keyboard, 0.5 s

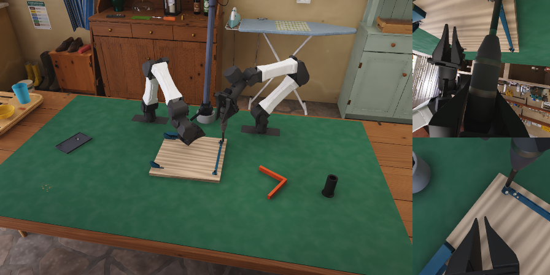R -16 854 1235, 45 82 35, 63 -2 -78, 12. L 67 760 1212, -57 49 -66, 75 -1 -66, 35. Camera 916, 0 58 82, 100 0 0

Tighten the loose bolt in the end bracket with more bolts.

R> a5 f26 w20 k2 q11 j4 L> d4 f6 s2 q1 l1 x10
